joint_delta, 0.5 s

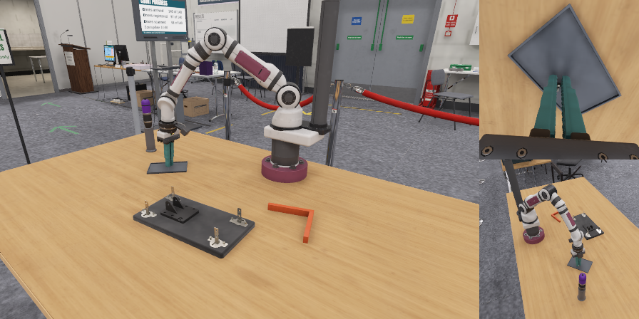R joints 59 48 97 -14 36 22, 225 -389 776, 1 -9 -100, 100 7 0, 6. Camera 907 503 1232, -73 -57 -38, -62 79 0

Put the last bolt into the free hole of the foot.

R493439518522554483494
